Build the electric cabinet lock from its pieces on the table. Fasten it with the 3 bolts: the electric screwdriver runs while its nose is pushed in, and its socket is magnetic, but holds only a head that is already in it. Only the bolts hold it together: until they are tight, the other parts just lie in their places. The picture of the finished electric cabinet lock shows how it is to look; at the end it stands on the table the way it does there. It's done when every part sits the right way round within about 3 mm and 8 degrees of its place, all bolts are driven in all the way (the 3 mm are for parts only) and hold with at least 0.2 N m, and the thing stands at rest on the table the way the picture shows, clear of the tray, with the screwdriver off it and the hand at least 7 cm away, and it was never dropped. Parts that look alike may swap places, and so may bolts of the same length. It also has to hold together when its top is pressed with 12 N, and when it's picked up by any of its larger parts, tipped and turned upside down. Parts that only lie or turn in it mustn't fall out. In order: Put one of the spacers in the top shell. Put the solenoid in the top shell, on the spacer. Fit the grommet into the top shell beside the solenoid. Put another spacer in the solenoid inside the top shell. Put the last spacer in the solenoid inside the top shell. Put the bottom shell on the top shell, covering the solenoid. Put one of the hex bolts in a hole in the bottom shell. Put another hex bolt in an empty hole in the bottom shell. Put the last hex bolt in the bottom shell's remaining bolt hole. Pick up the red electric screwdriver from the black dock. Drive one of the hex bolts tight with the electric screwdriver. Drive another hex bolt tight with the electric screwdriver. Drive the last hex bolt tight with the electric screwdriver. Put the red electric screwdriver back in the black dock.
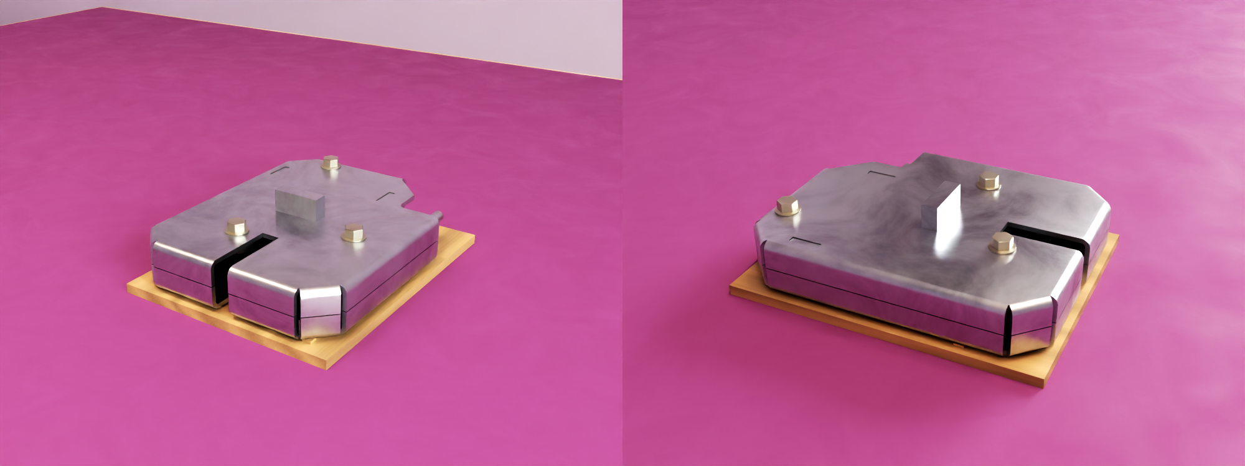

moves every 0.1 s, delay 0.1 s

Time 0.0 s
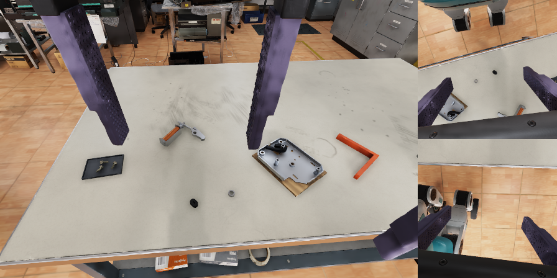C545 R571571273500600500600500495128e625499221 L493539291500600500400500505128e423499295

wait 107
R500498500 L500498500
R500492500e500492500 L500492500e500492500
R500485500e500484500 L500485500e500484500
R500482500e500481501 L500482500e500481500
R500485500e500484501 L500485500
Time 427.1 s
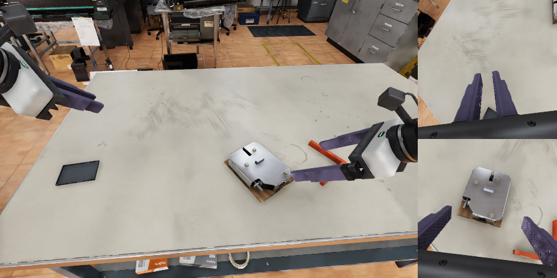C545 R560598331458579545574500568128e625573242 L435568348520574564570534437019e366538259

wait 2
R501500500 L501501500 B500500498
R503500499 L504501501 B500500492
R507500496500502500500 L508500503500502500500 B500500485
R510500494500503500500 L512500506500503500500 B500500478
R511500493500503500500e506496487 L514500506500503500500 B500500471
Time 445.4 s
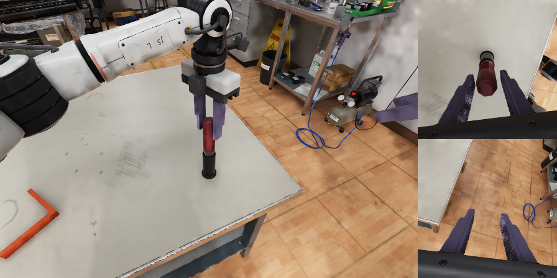C545 R595567340486574565583473548047e632557239 L499593350500600500571500430046e439537308

L500528501
L500524501
L500518500
L499512500
L499507500
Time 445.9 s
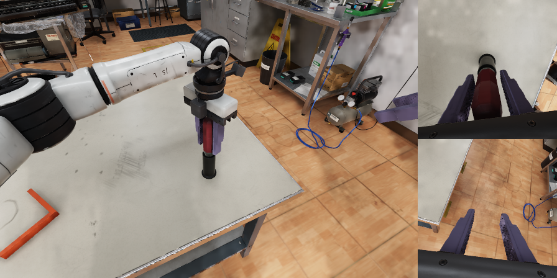C545 R595567340486574565583473548047e632557239 L499607350500600500571500430046e438544307

L500504500
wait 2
L500500500500500500460
L500500500500500500460
L500500500500500500460
hold
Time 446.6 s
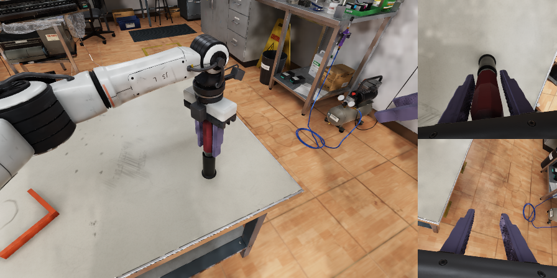C545 R595567340486574565583473548047e632557239 L499608350500600500571500430046e438545307

L500500500500500500468
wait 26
L500499500
L500496500
L500491500
L500482500
L500475500
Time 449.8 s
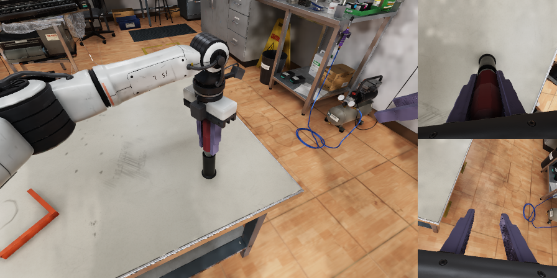C545 R595567340486574565583473548047e632557239 L499606350500600500572500430032e438543307

L500469499
L500466499
L500464500500499500500
L498464499500498500500
L491468495500496500500
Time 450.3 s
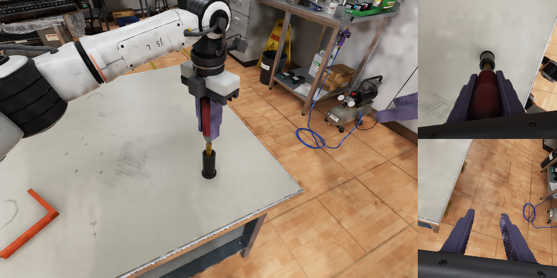C545 R595567340486574565583473548047e632557239 L499588350500600500572500431032e438534307

L484474491500494500500e481483498
L474480489500491500500e470483496
L467486485500488500500e462483493
L461492481499485500500e456487490
L457494479499483500500
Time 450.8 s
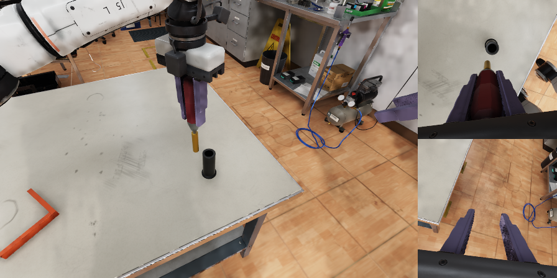C545 R595567340486574565583473548047e632557239 L488577345500600501581501442032e425526306

L455496478499483500500
L454498478499483500500
L454498478499482501500
L454497478499482501500
L455498478499483500500
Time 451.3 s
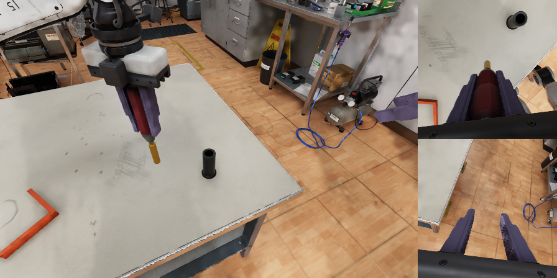C545 R595567340486574565583474548047e632557239 L460576332500600501597500475032e395526294

L454499479499483500500
L454499479499482500500
L455499478499482500500
L455500478500483501500
L454501479500483501500
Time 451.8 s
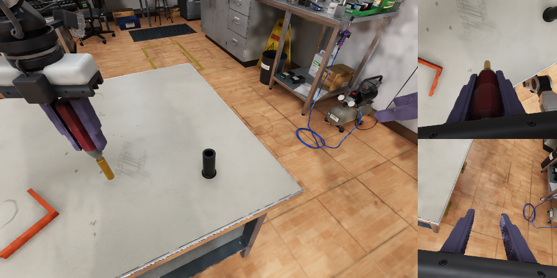C545 R595567340486574565583474548047e632557239 L435575320501600500600499508032e375530275

L454501480499483500500
L455502479499483500500
L455503479499483501500
L455503479500483501500
L455504479500483500500
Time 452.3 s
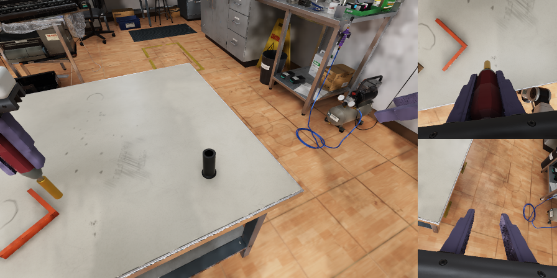C545 R595567340486574565583473548047e632557239 L412577309500600500593500537032e365533256

L455504478499483500500
L454504478499483501500
L455505478500483501500
L456506479500483501500
L456507479500483501500
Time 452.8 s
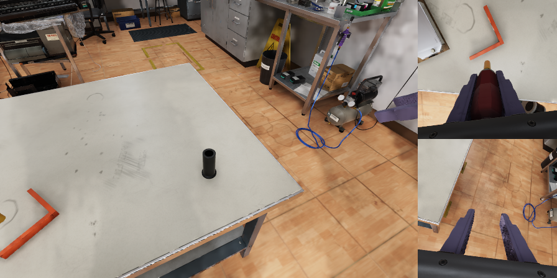C545 R595567340486574565583473548047e632557239 L387580297500600500575500566032e360537231

L455507479500483500500e503506469
L456508479500483500500
L458508480499484501500
R500500500 L461509482499485501500
L467511485500487501500
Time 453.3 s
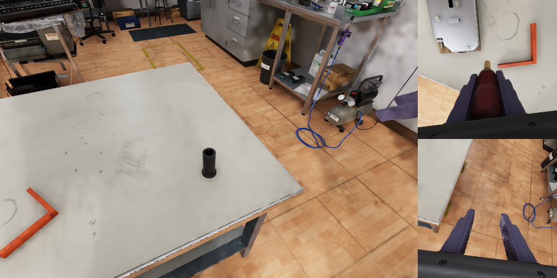C545 R595566340486574565583473548047e632557240 L360585285500600500548500588032e362538212

L476512488500490501500
L484512492500494501500
L491511496500497500500
L497508498
L500504500
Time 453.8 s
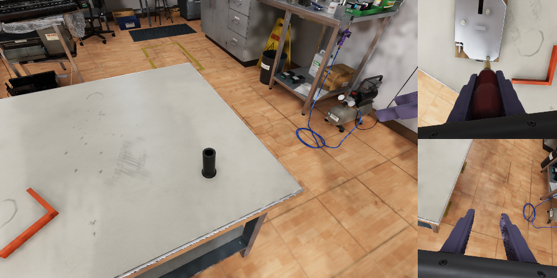C545 R595566340486574565583473548047e632557240 L350591280500600500535500594032e364538208

L500501500
hold
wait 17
L500499501
L499499503
L498499504
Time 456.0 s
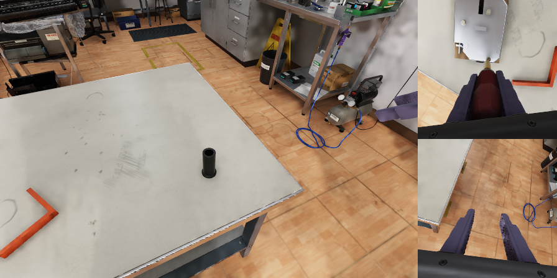C545 R595566340486574565583473548047e632557240 L350593281500600500535500594032e363538208

L497499504
hold
hold
hold
hold
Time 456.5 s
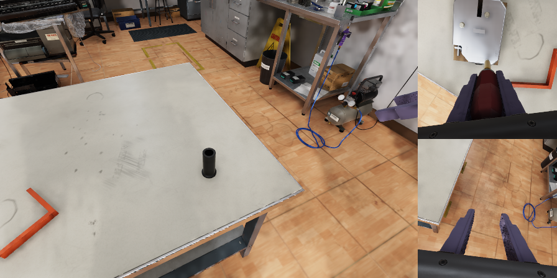C545 R595566340486574565583473548047e632557240 L349593282500600500535500594032e363538210

hold
L501500500
L501501500
L500502500
L500502500
L500503499
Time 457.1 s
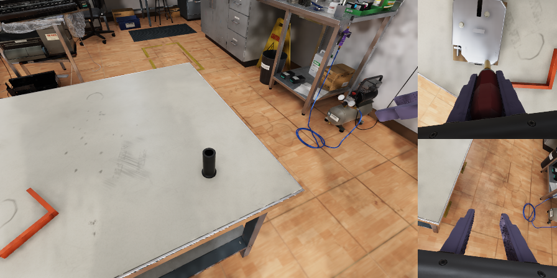C545 R595566340486574565583473548047e632557240 L349594282500600500535500594032e363538209

L500503499
L500502500
L500501500
L500501500
L500501500
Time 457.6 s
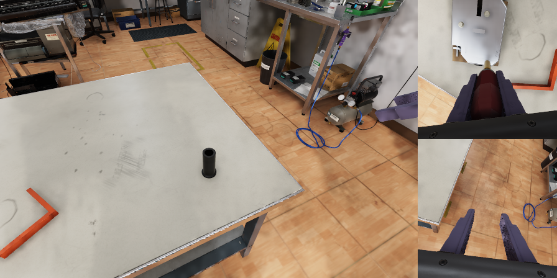C545 R595566340486574565583473548047e632557240 L349596282500600500535500594032e363538209

L500501500
L500502500
L500503500
L500503500
L500503500
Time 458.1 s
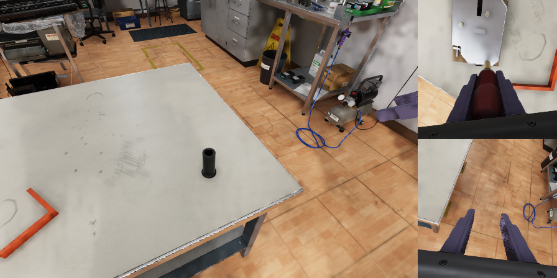C545 R595566340486574565583473548047e632557240 L349597282500600499535501594032e363538209

hold
L500503500
hold
L500504501
hold
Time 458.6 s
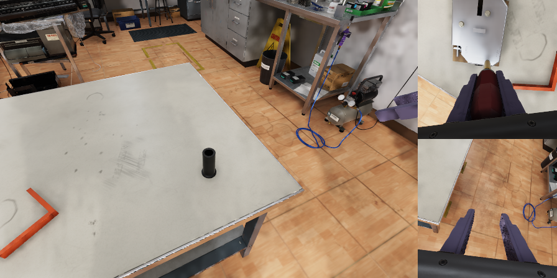C545 R595566340486574565583473548047e632557240 L349597282500600500535500594032e363538209

hold
hold
L500502500
L500503500
hold
L500503500
